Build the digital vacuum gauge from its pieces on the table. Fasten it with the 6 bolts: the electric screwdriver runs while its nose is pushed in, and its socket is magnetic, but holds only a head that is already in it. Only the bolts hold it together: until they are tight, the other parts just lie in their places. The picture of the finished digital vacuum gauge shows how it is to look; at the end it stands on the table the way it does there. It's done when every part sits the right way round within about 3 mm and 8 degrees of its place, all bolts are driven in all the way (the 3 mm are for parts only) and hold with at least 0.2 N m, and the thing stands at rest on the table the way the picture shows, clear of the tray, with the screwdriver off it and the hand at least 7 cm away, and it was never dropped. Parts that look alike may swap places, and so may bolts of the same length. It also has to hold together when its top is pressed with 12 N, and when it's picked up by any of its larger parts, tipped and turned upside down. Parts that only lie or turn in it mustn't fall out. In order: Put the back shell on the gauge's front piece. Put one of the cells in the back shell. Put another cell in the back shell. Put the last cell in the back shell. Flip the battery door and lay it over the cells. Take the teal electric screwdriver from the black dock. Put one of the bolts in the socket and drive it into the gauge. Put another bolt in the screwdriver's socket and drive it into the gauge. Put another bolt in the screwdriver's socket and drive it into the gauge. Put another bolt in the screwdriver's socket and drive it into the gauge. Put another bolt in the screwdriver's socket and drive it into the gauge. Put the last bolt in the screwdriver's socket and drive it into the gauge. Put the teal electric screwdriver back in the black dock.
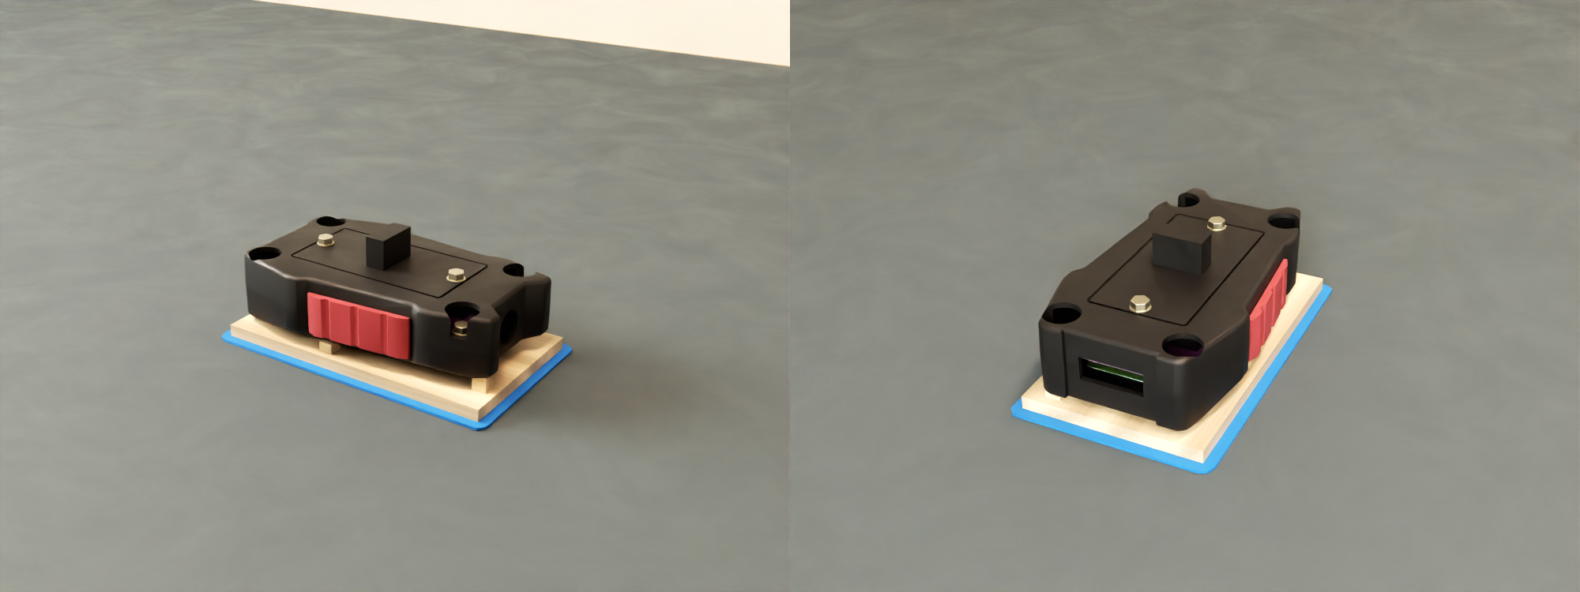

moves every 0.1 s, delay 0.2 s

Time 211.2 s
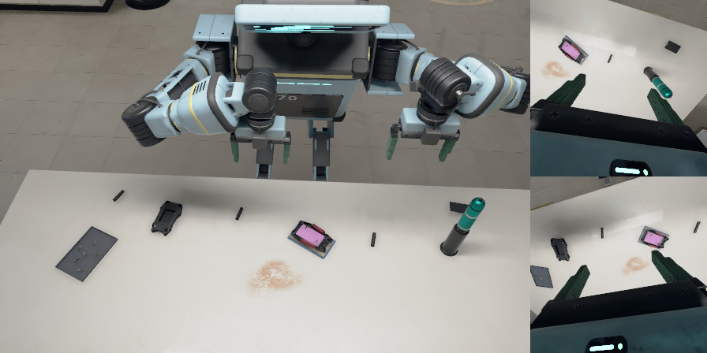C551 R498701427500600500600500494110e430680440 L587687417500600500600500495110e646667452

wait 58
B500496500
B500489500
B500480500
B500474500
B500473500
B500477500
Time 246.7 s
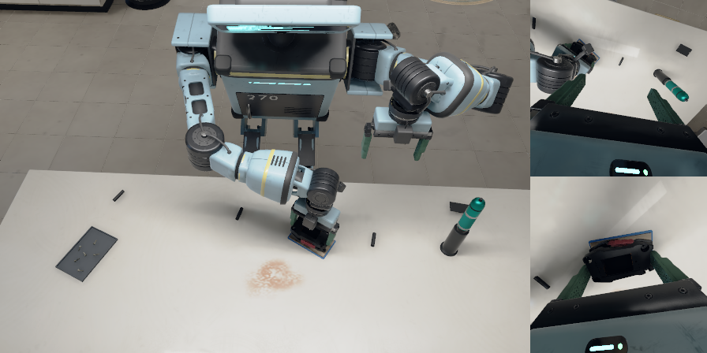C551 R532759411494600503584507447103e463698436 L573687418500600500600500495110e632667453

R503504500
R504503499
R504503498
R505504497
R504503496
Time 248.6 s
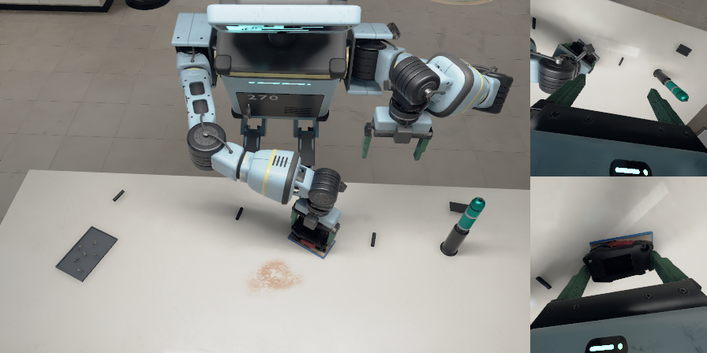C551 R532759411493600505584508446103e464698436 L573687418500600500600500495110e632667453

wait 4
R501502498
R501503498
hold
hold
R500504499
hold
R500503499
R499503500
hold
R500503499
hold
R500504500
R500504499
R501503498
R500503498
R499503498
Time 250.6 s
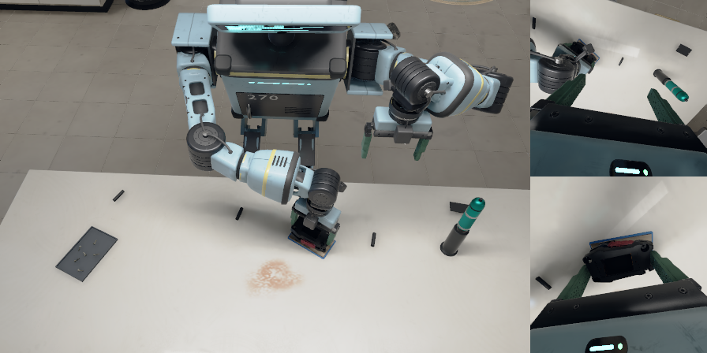C551 R532759411494600504584508446103e464698436 L573687418500600500600500495110e632667453

hold
R499504499
hold
R498503500
R499503500
R500504500
hold
R501503501
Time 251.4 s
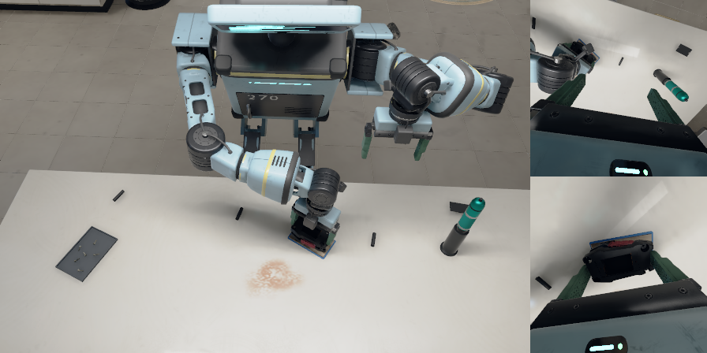C551 R532759411494600504584508446103e464698436 L573687418500600500600500495110e632667453

R501504500500501500500
R502504500
R502504499
R502503498
hold
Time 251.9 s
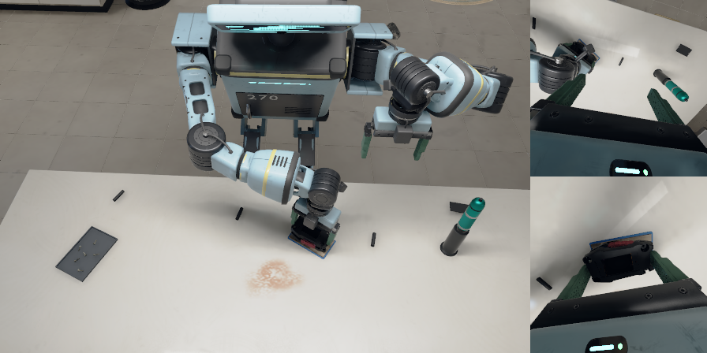C551 R533759411494600505583508445103e464698436 L573687418500600500600500495110e632667453

R502504497
R502504496
R501503495
R500503496
R499503498
R498503499
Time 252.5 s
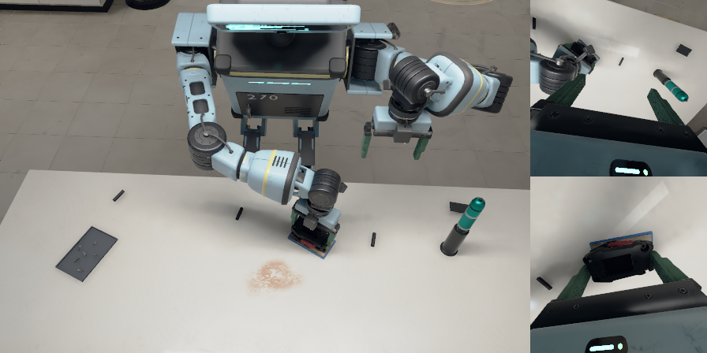C551 R532759411494600505584508446103e465698436 L573687418500600500600500495110e632667453

R498503500
R498503501
R498503502499501501500
hold
R498504501
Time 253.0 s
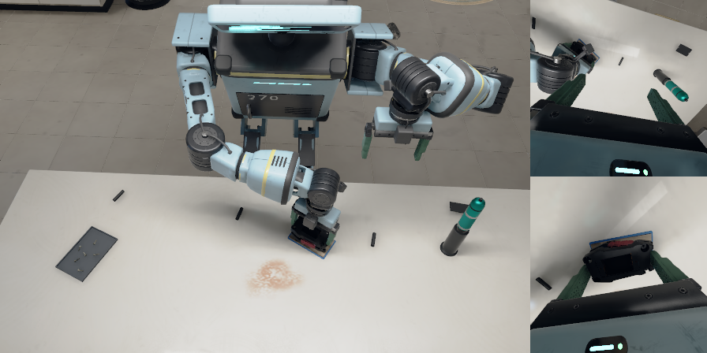C551 R532759411494600504583507445103e464698436 L573687418500600500600500495110e632667453

R498504501501500500500
R498503502
R496503502
hold
R496504503
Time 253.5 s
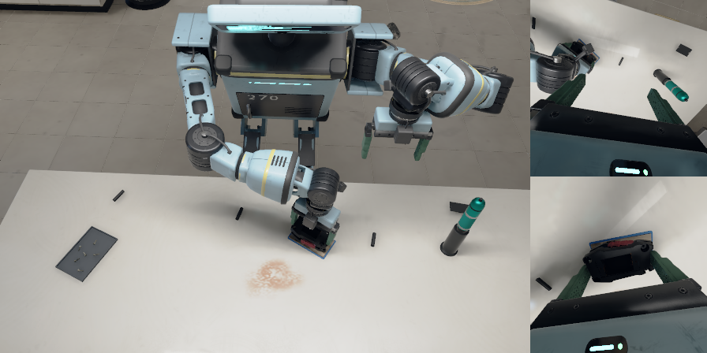C551 R532759411494600504583507445103e463698436 L573687418500600500600500495110e632667453

hold
R499500500500500500500
hold
hold
hold
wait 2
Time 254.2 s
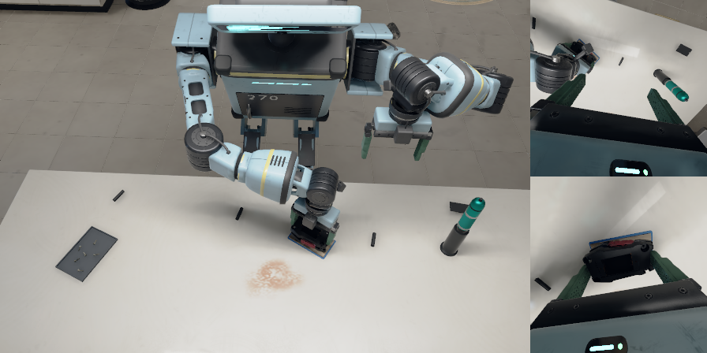C551 R532759411495600503584506445103e463698436 L573687418500600500600500495110e632667453

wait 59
R500499501500501500500
R501498500499501499500
R501497500499501498500
R501497499498501498500
R501498499498502498500
R501498499498502498500
R500499499
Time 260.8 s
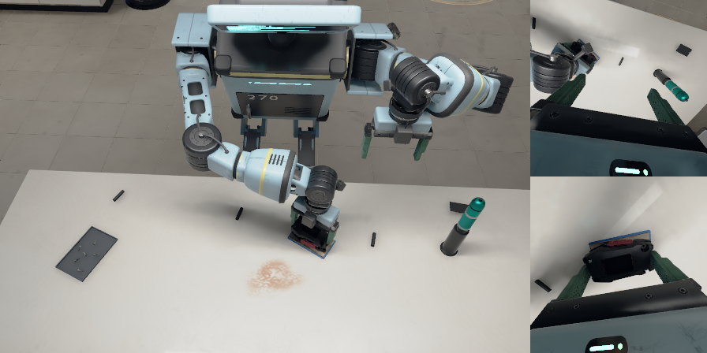C551 R533758411497600502583503444103e461697435 L573687418500600500600500495110e632667453

hold
hold
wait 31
R500502500500500499500
R500503500
R500503500
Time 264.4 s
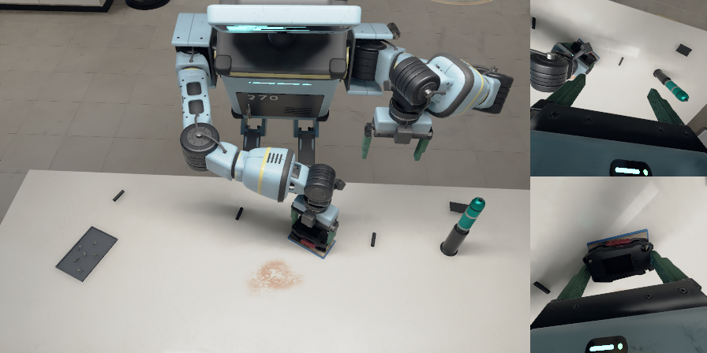C551 R533758411499600500582501443103e460697435 L573687418500600500600500495110e632667453

R500502500
R500503500
R500504500
R500500500
hold
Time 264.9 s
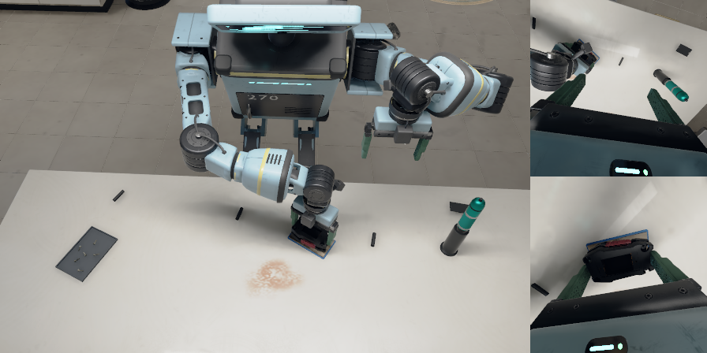C551 R533759411500600500582500443103e460698435 L573687418500600500600500495110e632667453

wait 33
R500501500
R500502500
hold
hold
R500503499
hold
R499502499
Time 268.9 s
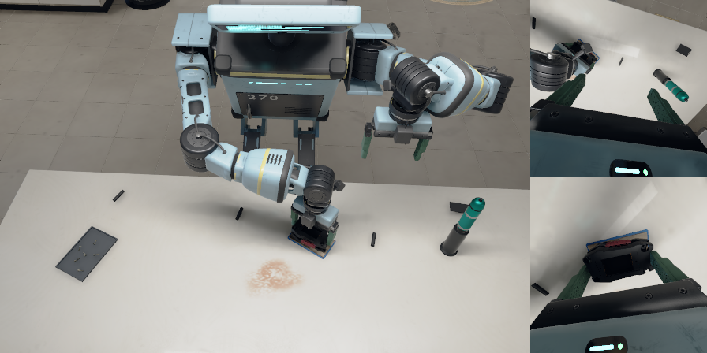C551 R533759411500600500582500443103e460698435 L573687418500600500600500495110e632667453

hold
hold
hold
hold
hold
hold
R500502500
hold
hold
hold
hold
hold
hold
hold
hold
hold
hold
hold
hold
hold
hold
hold
hold
hold
hold
hold
hold
hold
hold
hold
hold
hold
hold
hold
hold
hold
hold
hold
hold
hold
hold
hold
hold
hold
hold
hold
hold
R499502499
hold
hold
hold
hold
R499502499
hold
hold
hold
hold
hold
hold
hold
hold
hold
hold
hold
R499502499
hold
hold
hold
hold
hold
hold
hold
hold
hold
hold
hold
hold
hold
R499502499
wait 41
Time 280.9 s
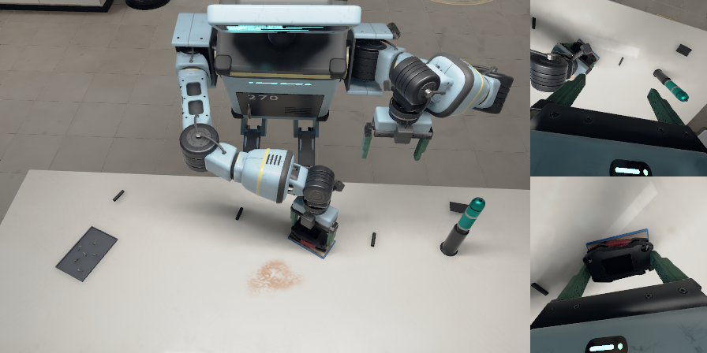C551 R533759410500600500582500443103e460698435 L573687418500600500600500495110e632667453

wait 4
R500502500
hold
R501502500
hold
hold
R502502500
hold
R502502499
hold
R502502499499499499500
hold
hold
hold
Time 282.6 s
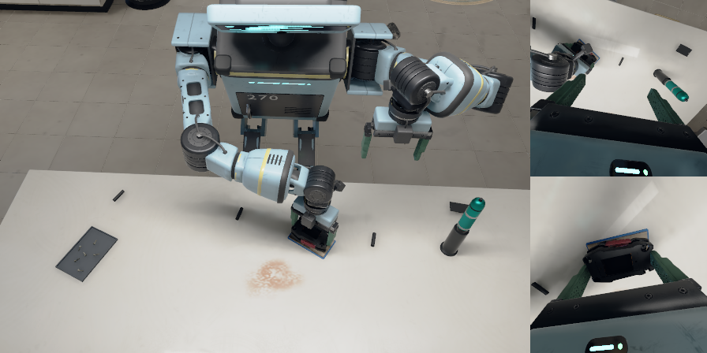C551 R533759410499600500582501443103e461698435 L573687418500600500600500495110e632667453

R502501500
hold
R502502499
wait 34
R501502500
R501501500
R501501501
hold
R501502501
